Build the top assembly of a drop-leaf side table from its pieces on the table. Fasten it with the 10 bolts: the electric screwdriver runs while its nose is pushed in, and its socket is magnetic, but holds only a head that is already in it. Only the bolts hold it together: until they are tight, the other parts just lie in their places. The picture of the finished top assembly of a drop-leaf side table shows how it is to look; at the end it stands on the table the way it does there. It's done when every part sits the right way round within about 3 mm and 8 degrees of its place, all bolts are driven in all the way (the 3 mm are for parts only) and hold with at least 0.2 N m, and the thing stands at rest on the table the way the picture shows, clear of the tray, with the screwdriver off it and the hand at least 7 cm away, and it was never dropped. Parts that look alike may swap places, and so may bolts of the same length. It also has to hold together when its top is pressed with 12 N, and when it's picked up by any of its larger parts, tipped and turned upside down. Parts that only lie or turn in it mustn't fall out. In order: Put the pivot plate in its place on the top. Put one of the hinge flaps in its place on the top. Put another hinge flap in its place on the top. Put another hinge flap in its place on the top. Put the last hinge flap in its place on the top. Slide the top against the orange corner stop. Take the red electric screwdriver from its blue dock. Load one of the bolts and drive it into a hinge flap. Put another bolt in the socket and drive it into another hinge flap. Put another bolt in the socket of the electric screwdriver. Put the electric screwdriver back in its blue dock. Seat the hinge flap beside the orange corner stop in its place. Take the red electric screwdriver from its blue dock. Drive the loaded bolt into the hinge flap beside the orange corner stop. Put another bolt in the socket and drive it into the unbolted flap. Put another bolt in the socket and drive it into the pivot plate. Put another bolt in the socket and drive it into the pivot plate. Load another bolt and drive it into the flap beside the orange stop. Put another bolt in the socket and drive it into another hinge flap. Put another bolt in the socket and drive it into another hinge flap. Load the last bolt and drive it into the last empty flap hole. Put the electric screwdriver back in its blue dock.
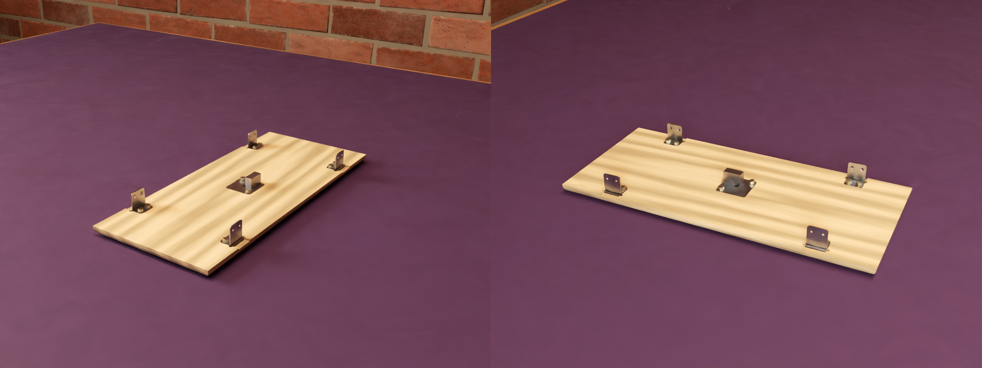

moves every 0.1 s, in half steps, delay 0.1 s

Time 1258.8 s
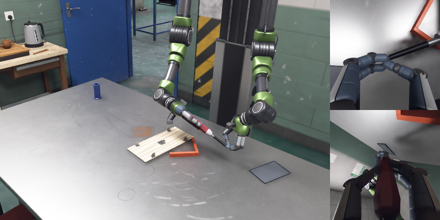C527 R541676549578542454518555582019t500482644i512518646m488517645e523602647 L572695532465593492452490587000t500504628i512497630m488495629e614605597

hold
R502500504
R500502503
R499502502
R497500500
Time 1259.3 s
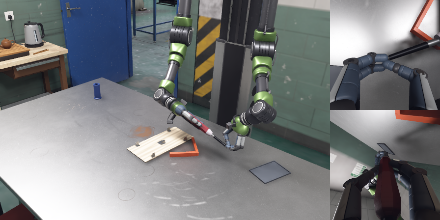C527 R541676550578542454518555582019t500482644i512518646m488517645e523602647 L572695532465593492452490587000t500504628i512497630m488495629e614605597

R498498499 L499500502t500498499
R502496501 Li500502499m500502500
R503496503 Lt500497498i500503498m500502499
L502496501
R503498503 Lt500499500i500502499m500501500
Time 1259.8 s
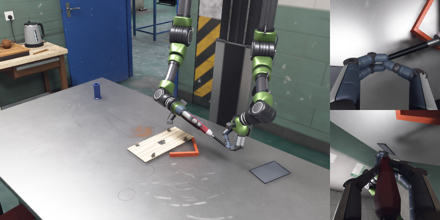C527 R541676550578542454518555582019t500482644i512518646m488517645e523602647 L572695532465593491452490587000t500503628i512497630m488495629e614605597

hold
L500498503
Lt500498499
hold
R502498501 L500500503
Li500503498m500502499
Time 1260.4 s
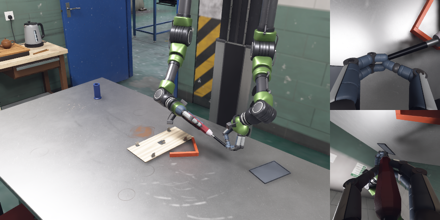C527 R541676549578542454518555582019t500482644i512518646m488517645e523602647 L572695532465593492452490587000t500503628i512497631m488495630e614605597

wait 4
L502500501
L503500500
L506502500
L510502498
L514504496
L515506495
